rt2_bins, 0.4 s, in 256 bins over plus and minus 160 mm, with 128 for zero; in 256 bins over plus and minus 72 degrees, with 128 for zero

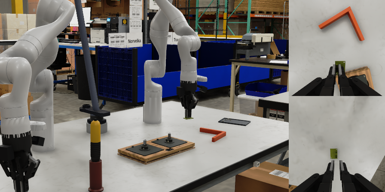R 516 -670 845, 5 2 -100, 95 32 5, 13. L 374 230 884, 0 2 -100, 95 -31 -1, 5. Camera 1469 -1156 1275, -69 70 -18, 71 71 1

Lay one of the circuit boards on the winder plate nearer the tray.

0 128 128 128 128 128 128 215 127 56 125 127 128 145 254
